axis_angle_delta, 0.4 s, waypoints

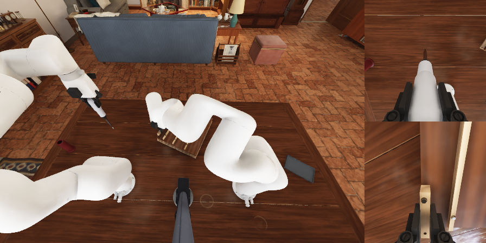R 373 154 82, 0 1 -100, -42 -91 -1, 11. L 349 440 337, 0 0 -100, 0 -100 0, 34. Camera -87 2 799, 59 2 -81, 3 -100 0

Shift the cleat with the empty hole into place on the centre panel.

right position: -0.1 -0.1 -0.2; rotation: -0.07 0.10 0.99 0.4; gripper: 0.0
left position: 0.0 0.0 0.1; rotation: -0.22 -0.01 0.97 0.2; gripper: 0.0
